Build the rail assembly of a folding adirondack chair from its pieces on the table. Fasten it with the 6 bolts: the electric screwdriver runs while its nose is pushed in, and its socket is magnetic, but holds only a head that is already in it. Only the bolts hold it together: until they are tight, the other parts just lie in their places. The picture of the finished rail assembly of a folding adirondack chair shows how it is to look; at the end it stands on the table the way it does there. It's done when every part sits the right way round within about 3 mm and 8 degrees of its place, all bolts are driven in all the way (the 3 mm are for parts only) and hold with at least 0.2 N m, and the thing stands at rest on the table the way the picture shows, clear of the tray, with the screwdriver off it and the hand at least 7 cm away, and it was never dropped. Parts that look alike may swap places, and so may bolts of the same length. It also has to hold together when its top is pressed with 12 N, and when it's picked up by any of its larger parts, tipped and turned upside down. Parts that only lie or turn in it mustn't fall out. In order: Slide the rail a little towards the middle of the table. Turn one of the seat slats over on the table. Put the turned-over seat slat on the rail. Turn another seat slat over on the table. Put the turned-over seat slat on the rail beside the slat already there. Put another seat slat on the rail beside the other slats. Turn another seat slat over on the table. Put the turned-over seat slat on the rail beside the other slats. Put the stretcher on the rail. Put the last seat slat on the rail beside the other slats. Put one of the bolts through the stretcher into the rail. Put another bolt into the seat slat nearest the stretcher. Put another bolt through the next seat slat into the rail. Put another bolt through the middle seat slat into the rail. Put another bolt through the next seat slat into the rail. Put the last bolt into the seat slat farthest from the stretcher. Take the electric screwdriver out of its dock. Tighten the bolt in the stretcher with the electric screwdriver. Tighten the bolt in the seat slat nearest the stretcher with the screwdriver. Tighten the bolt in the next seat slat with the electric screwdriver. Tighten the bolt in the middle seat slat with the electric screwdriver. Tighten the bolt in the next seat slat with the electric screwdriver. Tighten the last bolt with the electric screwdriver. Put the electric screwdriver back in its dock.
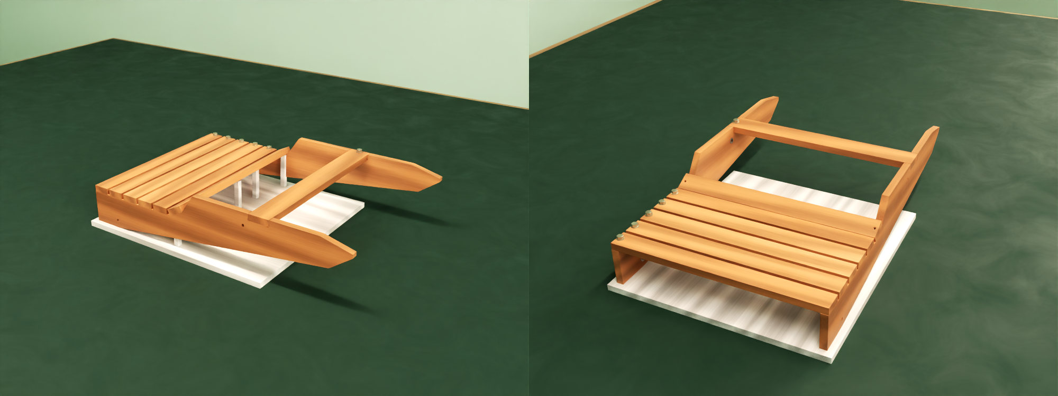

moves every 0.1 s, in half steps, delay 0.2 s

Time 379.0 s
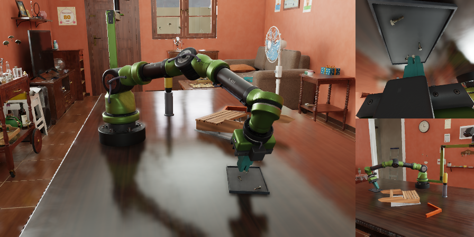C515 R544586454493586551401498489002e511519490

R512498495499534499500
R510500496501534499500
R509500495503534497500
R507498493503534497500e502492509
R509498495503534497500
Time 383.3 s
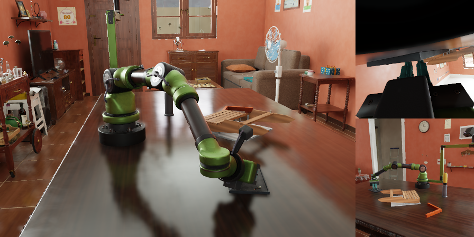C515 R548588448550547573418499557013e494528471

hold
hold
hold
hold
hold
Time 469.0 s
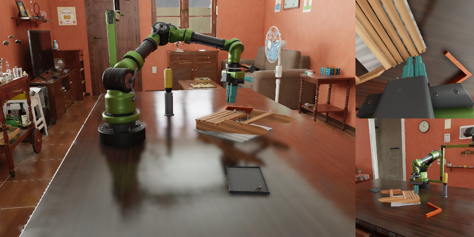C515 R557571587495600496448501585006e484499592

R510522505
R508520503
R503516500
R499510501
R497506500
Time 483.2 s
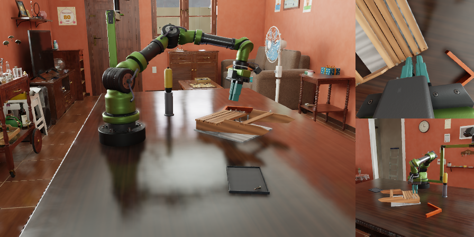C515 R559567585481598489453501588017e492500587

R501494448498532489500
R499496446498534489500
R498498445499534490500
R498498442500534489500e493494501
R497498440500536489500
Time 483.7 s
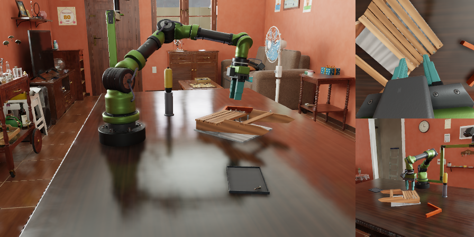C515 R559564571488599492481506598036e489496586

R497500443500536489500
R498502445502534490500
R498502445500534492500
R497502443500534492500
R497502443502534490500
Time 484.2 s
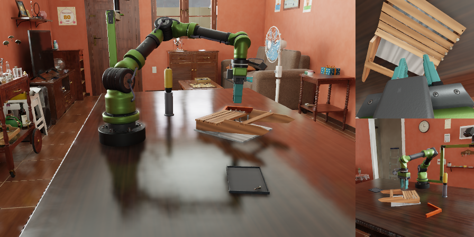C515 R558564556496600496515505599036e488494585

R499500446505534490500
R499500446503534492500
R498502445503534492500
R498504445506534492500
R501504445506534492500e519502485
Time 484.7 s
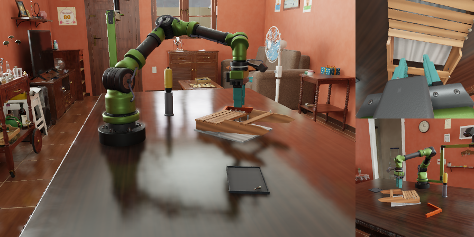C515 R558565541504600498546500589036e491492582

R499504443505534493500
R498504442506534492500
R498502442506536492500
R498500445507534493500
R497500446507534493500
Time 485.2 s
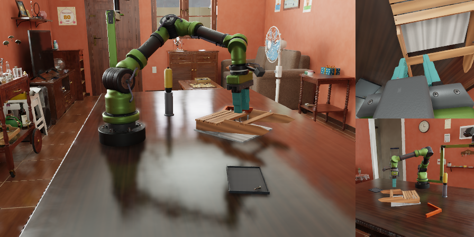C515 R557566525512599501572490569036e496492576

R497502446509534492500
R497504446510534493500
R495504447510534493500
R495502447509534495500e521502470
R498502448510532493500
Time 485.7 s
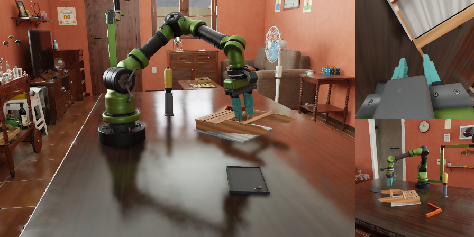C515 R556566510519598505589481541036e501490567

R499502446512532495500
R498502445512534495500
R497504443512534495500
R497504443512532495500
R497504443513532493500
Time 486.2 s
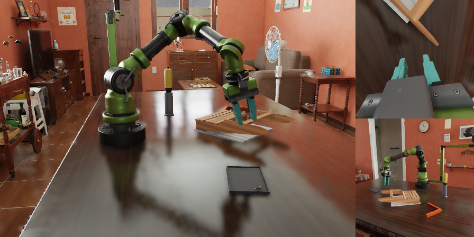C515 R555567496526596508596473509036e506490556

R498504445514532495500
R498506445514532495500
R498508445513532496500e516510453
R498508445514532498500
R499508446516532496500
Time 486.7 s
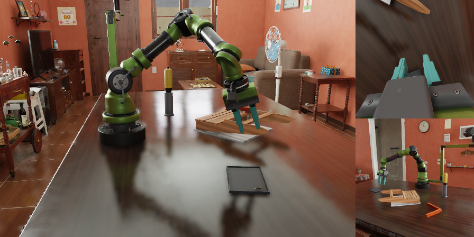C515 R555569481534593511592470476036e510490542

R498506445517532495500
R499504443517532495500
R498506442516532496500
R497508443517532498500
R497506443517532498500
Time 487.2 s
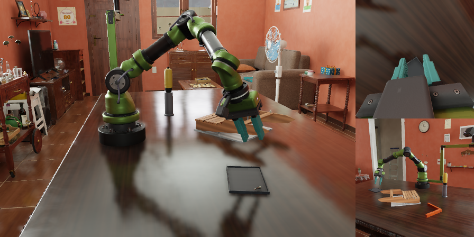C515 R554570465540590514579473445036e512493526

R498506442519532497500
R499508443519530497500e498522442
R498508445519530497500
R498508445520530498500
R498510445520528498500
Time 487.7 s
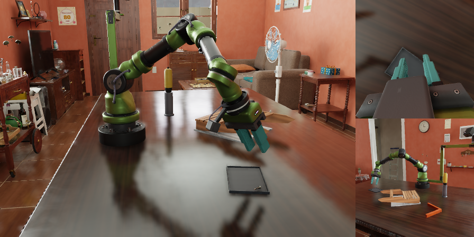C515 R554573450547587516558483421036e511497510

R498516450518526499500
R496522457517524498500
R497526470511516498500
R498528480507510499500
R499526490
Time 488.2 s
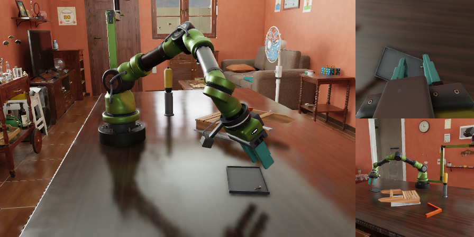C515 R553577437552583519537498407036e508504496

R499518496
R500510500
R500504500
hold
hold
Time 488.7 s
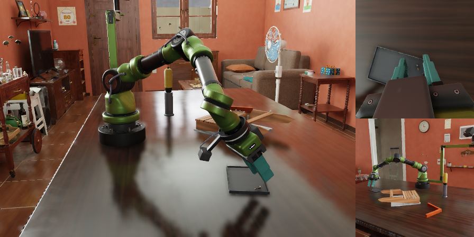C515 R553582435553582519534500406036e508506495

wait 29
R500502500500500500477
R503508500
R503514500
R503520497501496499500
R503522497
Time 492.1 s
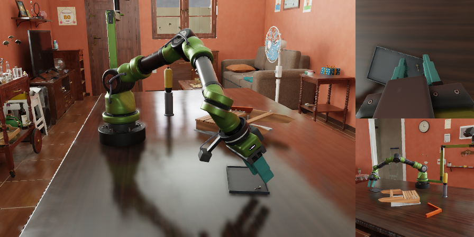C515 R553583435553582519534500406033e509507494

R501520499500498500500
R503516500
R503514500
R500512500
hold
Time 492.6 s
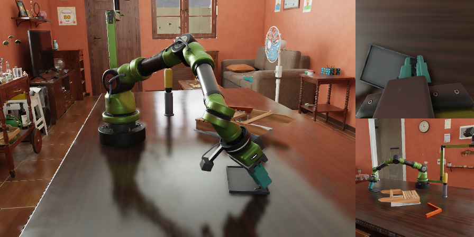C515 R554588435553582521536500407013e509511492

R500504500
hold
R500504500501500501487
hold
hold
hold
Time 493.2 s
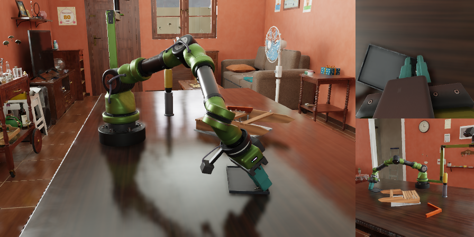C515 R554589435553582521537501407013e509511492

hold
R499504501
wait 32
R499502501
R499496501
R497490503500496500500
R496486501499490501500
R494488503499482501500
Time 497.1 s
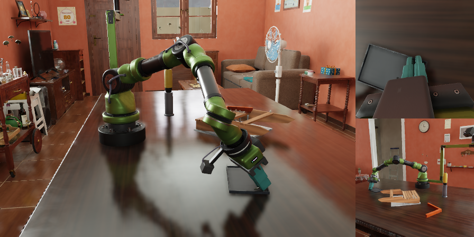C515 R554589435553582522537501407006e509511492

R491490505499476501500
R488496505500470500500
R490498507500468500500
R491502505501470499500
R493506504501476499500
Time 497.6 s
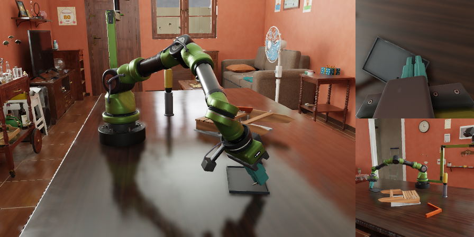C515 R551586436546583532556500417006e506512487

R494510503501484499500
R499512501
R500512500500498500500
R501508501
R501506501
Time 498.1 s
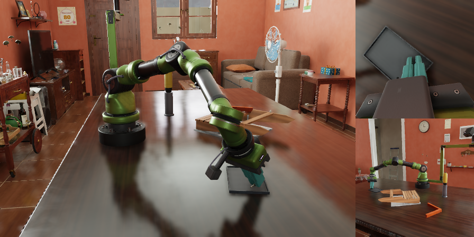C515 R550588437542582539568501427006e505516484

R500504500
hold
R500504500500500500514
R499504501500500500507
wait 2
R501504499
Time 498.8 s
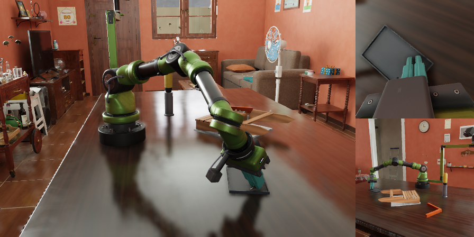C515 R550589437542582540568500427012e505516484

hold
hold
R500502500500500503500
R500500500497500506500
R499500499491500511500
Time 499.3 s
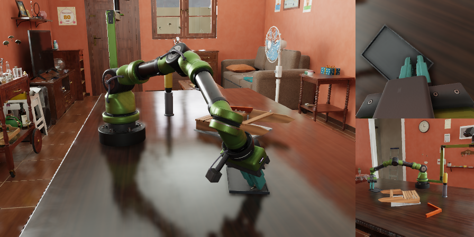C515 R550589437541582539568501427013e505516484

R496502498484500518500e527496535
R494502497478500523500
R496502496475500526500
R496502496475500526500
R497504497475500526500
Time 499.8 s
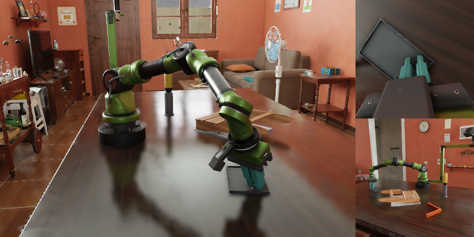C515 R549589436526593525568501427013e511516493

R497504497476500527500
R497504497476500527500
R497502497475500526500
R497502497475500526500
R497500497475500526500
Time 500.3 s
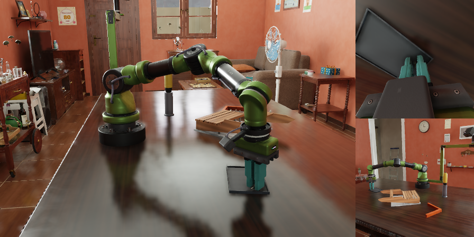C515 R548590435502600502568501427013e518519504

R497496497475500526500
R497496497476500527500
R499496499476500527500
R500496500475500526500
R499496499475500526500
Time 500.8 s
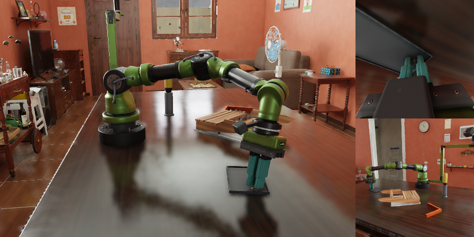C515 R548589434477595479568501427013e523526513

R499496499475500526500
R499496499475500526500
R499498499476500527500
R499498499476500527500
R497498500475500526500
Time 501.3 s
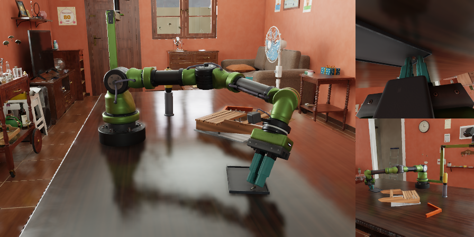C515 R548588434455579459568500427013e525535518

R499498501475500526500
R500498500475500526500
R500498497475500526500
R499498499481500520500
R499498499488500514500
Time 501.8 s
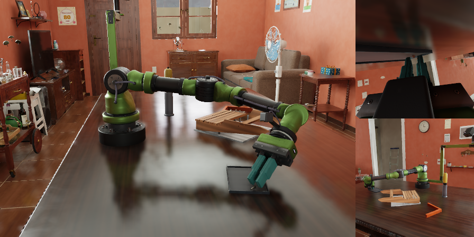C515 R548587434439554442568500427013e525546517

R500500500494500508500
R500502500
R500504500
hold
R500504500
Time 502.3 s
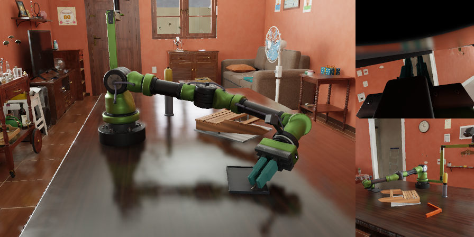C515 R547587433435546439568500427013e524549515

R500502500500500500487
hold
hold
hold
hold
hold
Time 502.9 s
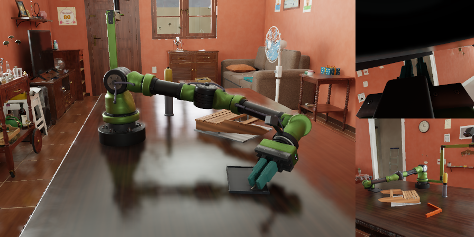C515 R547588433435546439568500427010e524549515

hold
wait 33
R500496500
R500488500
R500474503503498500500
R500460508506496503500
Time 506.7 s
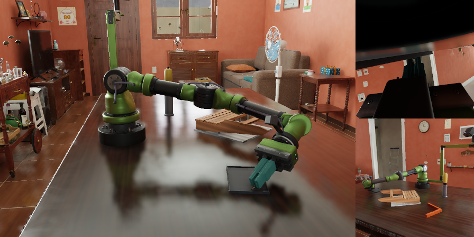C515 R547587433435546439568500427005e524548515

R501452518512494508500
R502450528518490511500
R501450537522486512500
R501454540526482514500
R501458543529482514500
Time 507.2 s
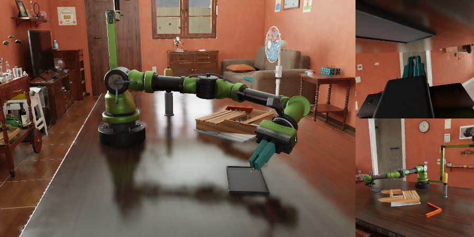C515 R548574439437550441573514434005e526541525

R501462545528482515500
R501466545528480515500
R500470544526480514500
R498472542526480514500
R501474543526480514500
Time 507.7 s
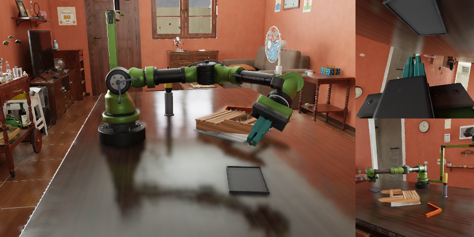C515 R548564451440557443580540455005e527531538

R503476541526478514500
R502476544526478514500
R502478544526478514500
R501478545525478512500
R501480543525478512500
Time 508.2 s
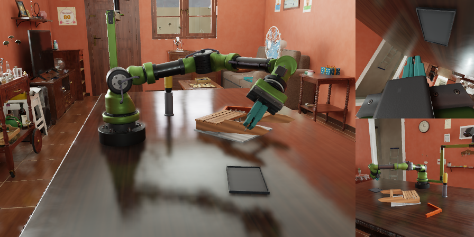C515 R548558463444563446580558484005e524522547

R501482543525478512500
R501484543525476512500
R501484543525476512500
R501484543524476511500
R501482543524474511500
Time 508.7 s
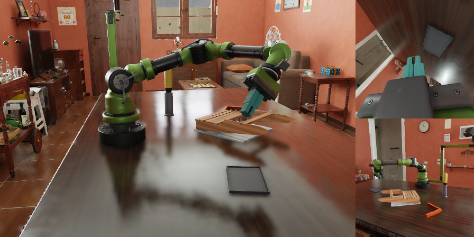C515 R549553475448569450572567517005e520514555

R501482543524474511500
R501484543524474511500
R501486543522474509500
R500488541522474509500
R500490541522474509500
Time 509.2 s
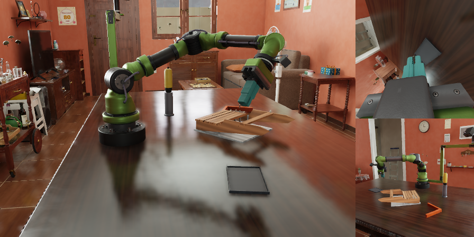C515 R549548486453575453558566548005e515506561

R500492544521472511500e481482520
R502492544521472511500
R502490544521472508500
R502490544521472508500
R502492544521472508500
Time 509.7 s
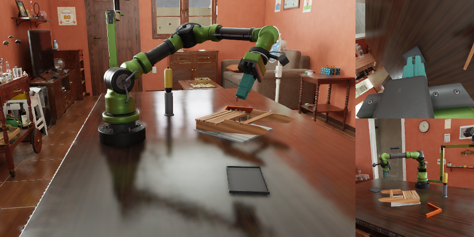C515 R549546498457580457536558573005e509499566

R502492544519472509500
R502492544518470508500
R501494543520470506500
R500496544520470506500
R498498542518470508500
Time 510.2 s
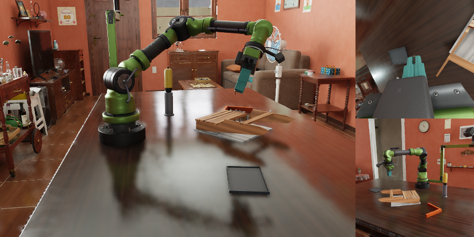C515 R550544510463584461509545589005e503493569

R501498543518470508500
R501500543520470506500
R501500543518468505500
R501500543515468505500
R501500543515468505500
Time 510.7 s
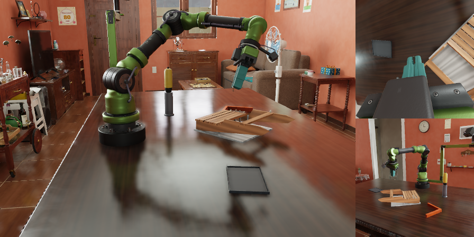C515 R550543522468588466479528594005e496488570

R503500541515468505500
R503500541515468505500
R501502543515468505500
R501502545517468504500
R501504545515468502500
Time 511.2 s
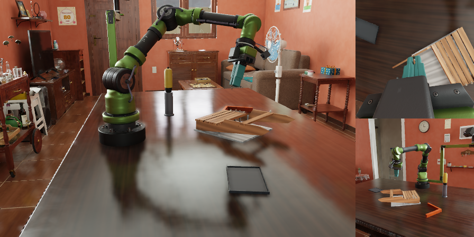C515 R550543533473592470451514586005e491484571

R502504544514466503500
R502506544514466503500
R502508544513466502500
R501508543513466502500
R500508544513466502500
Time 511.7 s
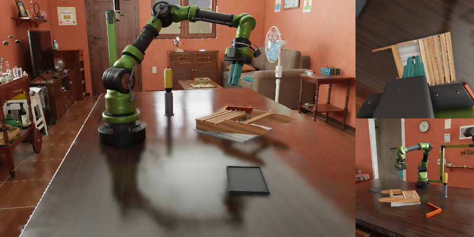C515 R551545545479595475426501567005e486481572

R501508543513466502500
R502506544511466500500
R502508544511466500500
R501512543511466500500
R501514543510466499500
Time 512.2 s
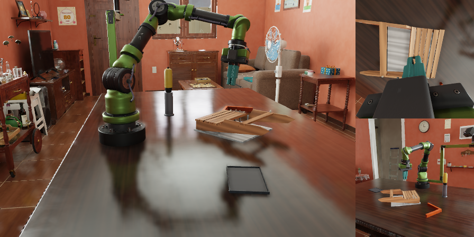C515 R551547557485597480408494539005e483479572

R501514543510464499500
R501516543510464499500
R501516543510466499500e491502511
R500518544507466499500
R501518543506464497500
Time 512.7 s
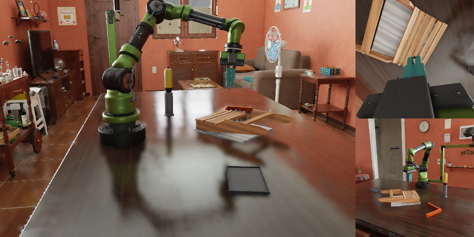C515 R552551569491599486400492506005e480478574

R501520543509464498500
R503522541509464498500
R502528544507464496500
R502534544504464496500
R503536541504468496500
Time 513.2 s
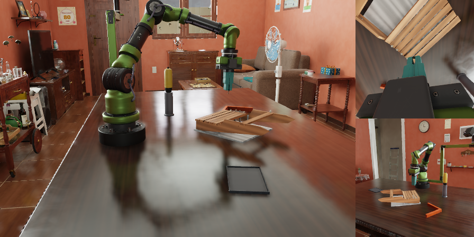C515 R552558581498600490404495472005e479479576

R503538535506472497500
R502538528504478499500
R501536518503484497500
R500530508
R500520503
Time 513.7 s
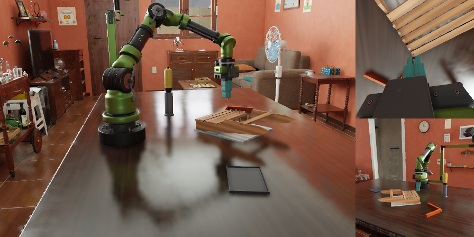C515 R553568589502600494414499450005e480482579

R501510501500498500500
R500504500
hold
hold
hold
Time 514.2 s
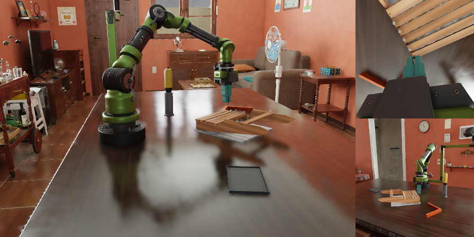C515 R552571590502600494415499448005e480483580

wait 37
R498504504
R497512508
R495518510
R495520507
R498518504
R499516501
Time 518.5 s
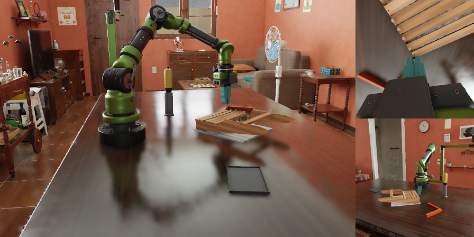C515 R552573591502600494415499448005e481485581

R500510500
R500506500
R501504499499500499500
R500504497
R500504497490500495500
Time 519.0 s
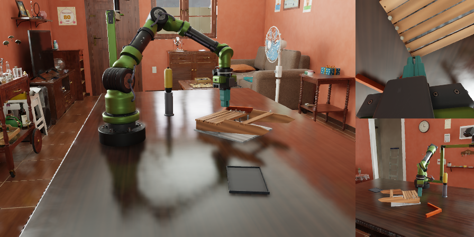C515 R552576592503600494415499448005e481486582

R499502501482500489500e482506516
R498502504484500488500
R500502503490500493500e493500504
R500502500
hold
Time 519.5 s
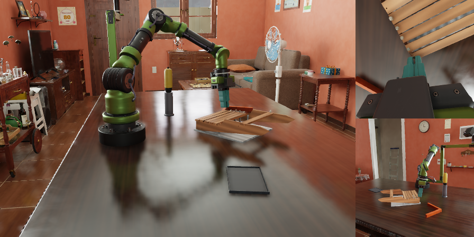C515 R552577592510598484415500448005e478486585

hold
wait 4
R501500501
R503502503
R504504504
R505504506
